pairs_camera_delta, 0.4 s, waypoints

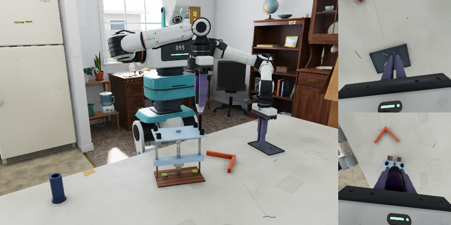R 114 -40 945, 2 96 29, 19 28 -94, 37. L 449 129 1260, 1 96 29, -30 -28 91, 8. Base. Camera 542, -2 -96 -29

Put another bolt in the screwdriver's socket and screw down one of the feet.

R: position x=+0 y=+7 z=+2 rotation rx=+0.2 ry=+0.0 rz=+0.0 grip=-10 | L: position x=+0 y=+17 z=+4 rotation rx=+0.1 ry=+0.0 rz=+0.0 grip=+10 | base forward=+0 left=+0 turn_left=+0.0
